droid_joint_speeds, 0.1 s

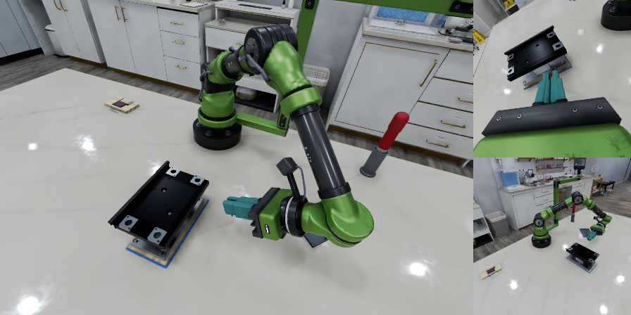R joints -45 54 4 74 -88 138 -68, 333 195 106, -11 -89 -45, -96 21 -18, 5. Camera 607 294 500, -70 -25 -67, -38 92 6

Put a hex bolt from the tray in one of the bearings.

[-0.09, 0.13, -0.41, 0.01, -0.41, -0.01, -0.65, 1.00]
